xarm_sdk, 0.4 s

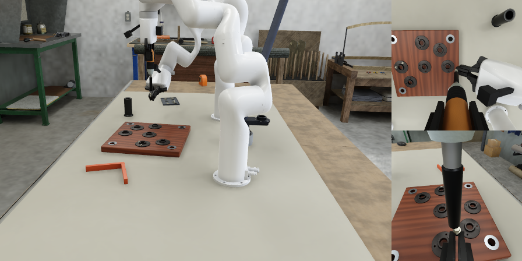R 394 -164 156, 22 85 -47, 97 -25 0, 3. L 399 -138 341, -1 -1 -100, -11 -99 1, 31. Camera 164 1414 565, 2 -94 -34, -100 -3 2
right.set_servo_cartesian([393.8, -164.2, 155.7, -179.9, -61.9, 75.7])
right.set_gripper_position(29)
left.set_servo_cartesian([398.8, -138.1, 341.4, 179.3, 0.7, -6.2])
left.set_gripper_position(293)

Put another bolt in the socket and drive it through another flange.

right.set_servo_cartesian([391.1, -163.9, 164.6, -178.8, -63.0, 75.0])
right.set_gripper_position(2)
left.set_servo_cartesian([398.8, -138.2, 342.2, 179.3, 0.7, -6.2])
left.set_gripper_position(187)
